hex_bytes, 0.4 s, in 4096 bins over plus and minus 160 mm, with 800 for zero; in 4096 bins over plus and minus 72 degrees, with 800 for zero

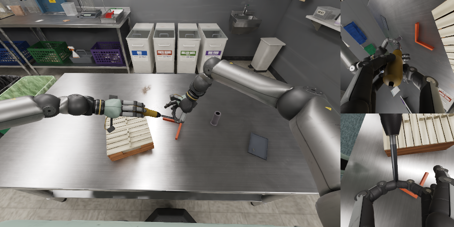R 19 538 438, -51 85 -15, -28 0 96, 0, tips 0 -9 129, 23 84 142, 0 4 130, -23 85 142. L -132 438 398, 86 44 27, -52 71 47, 30, tips 0 19 144, 23 -12 144, 0 -29 146, -23 -14 145. Base. Camera 703, 0 75 66, 100 0 0

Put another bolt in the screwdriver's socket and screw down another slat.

800800800800800800FFF80080C7F58008008008008008008008027F27FE7F87C7800800800E22800800800800800800800800800800800800800800800
